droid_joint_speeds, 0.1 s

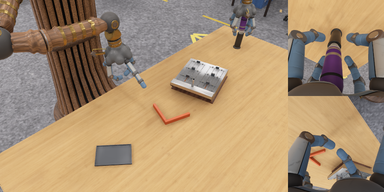R joints 46 74 -107 128 61 -81 -5, 514 -81 891, 11 10 -99, -1 99 10, 13, tips 0 -16 163, 146 0 158, 0 16 163, -146 0 157. L joints 75 72 -87 63 72 -81 70, 644 773 876, 6 3 -100, -15 -99 -4, 79, tips 0 49 179, 50 0 178, 0 -49 179, -49 0 179. Torso joints 368. Base. Camera 1260 -660 1630, -53 51 -68, 69 72 0

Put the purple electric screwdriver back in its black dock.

[0.00, 0.00, 0.00, 0.00, 0.00, 0.00, 0.00, 0.93, 0.000, 0.000, 0.000, 0.000, 0.000, 0.000, 0.000, 0.000, 0.000, 0.000, 0.000, 0.000, 0.02, 0.03, 0.03, 0.05, 0.01, -0.06, 0.02, 0.60, 0.000, 0.000, 0.000, 0.000, 0.000, 0.000, 0.000, 0.000, 0.000, 0.000, 0.000, 0.000, 0.000, 0.000, 0.000, 0.00]
